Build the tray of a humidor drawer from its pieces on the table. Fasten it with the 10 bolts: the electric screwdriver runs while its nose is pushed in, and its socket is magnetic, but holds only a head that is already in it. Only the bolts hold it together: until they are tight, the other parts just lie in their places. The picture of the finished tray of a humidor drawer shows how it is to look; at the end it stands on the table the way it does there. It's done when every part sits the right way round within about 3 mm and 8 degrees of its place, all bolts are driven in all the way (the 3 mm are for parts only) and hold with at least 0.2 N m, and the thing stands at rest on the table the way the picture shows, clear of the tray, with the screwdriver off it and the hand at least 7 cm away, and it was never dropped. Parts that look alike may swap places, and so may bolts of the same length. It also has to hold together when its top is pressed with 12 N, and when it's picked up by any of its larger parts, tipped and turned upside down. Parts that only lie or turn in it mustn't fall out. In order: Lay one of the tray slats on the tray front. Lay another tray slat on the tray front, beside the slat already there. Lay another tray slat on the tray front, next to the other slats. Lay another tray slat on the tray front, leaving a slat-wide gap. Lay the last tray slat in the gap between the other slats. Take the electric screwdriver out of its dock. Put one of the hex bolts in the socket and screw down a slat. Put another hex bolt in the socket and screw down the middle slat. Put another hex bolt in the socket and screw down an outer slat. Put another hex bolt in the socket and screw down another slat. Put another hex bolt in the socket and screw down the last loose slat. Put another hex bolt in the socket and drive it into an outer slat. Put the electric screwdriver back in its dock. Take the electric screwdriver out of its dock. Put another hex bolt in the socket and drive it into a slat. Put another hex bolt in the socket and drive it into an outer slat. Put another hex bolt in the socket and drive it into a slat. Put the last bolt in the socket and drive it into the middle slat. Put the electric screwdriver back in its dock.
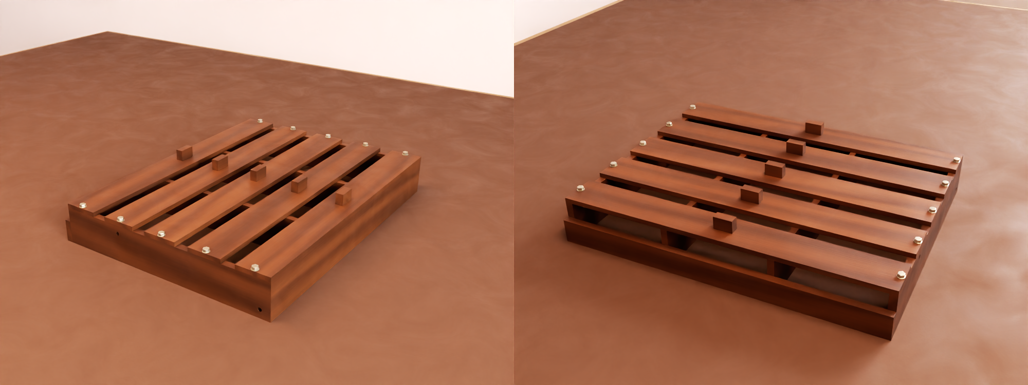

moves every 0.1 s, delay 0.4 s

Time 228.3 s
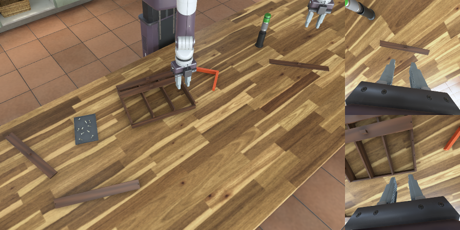C551 R514719472500600500592500539032e507592482 L670696550500600499598500481039e622590572

hold
hold
hold
hold
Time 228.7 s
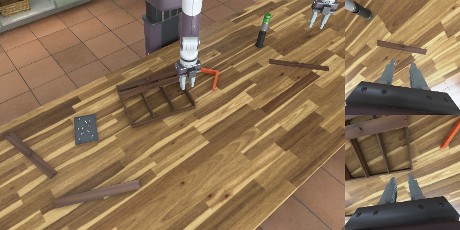C551 R517719471501600500592499539032e512592481 L672695550500600500598500481039e626589572

hold
hold
hold
hold
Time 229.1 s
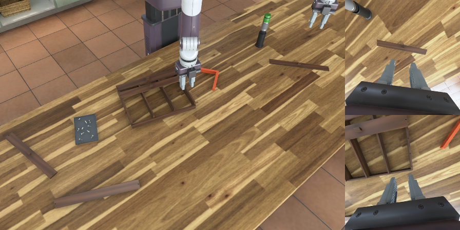C551 R517719471500600500592499539032e512592481 L673696550500600500598500482039e626590571

hold
hold
hold
hold
